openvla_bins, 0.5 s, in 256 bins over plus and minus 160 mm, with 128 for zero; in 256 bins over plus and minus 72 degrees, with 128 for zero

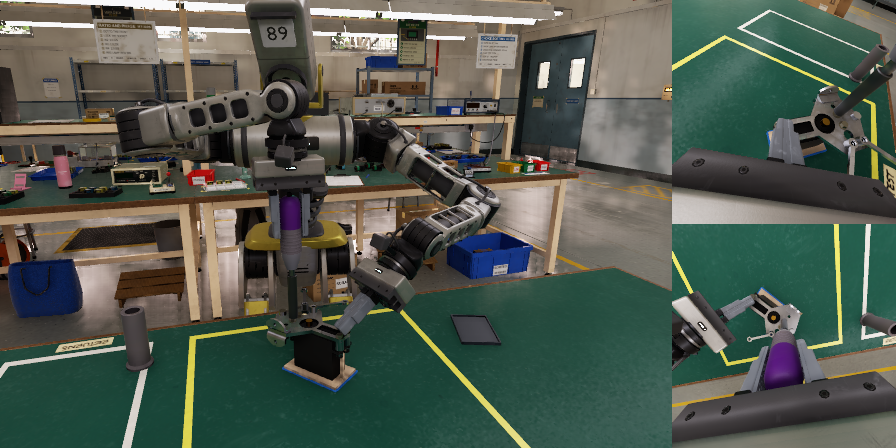R -77 9 734, 1 96 28, -96 8 -27, 36. L 13 171 737, -68 69 -24, -53 -23 82, 0. Base. Camera 1234, -1 -96 -28

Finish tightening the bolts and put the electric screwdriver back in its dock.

127 134 130 128 128 128 60 128 128 128 128 128 128 0 128 128 128
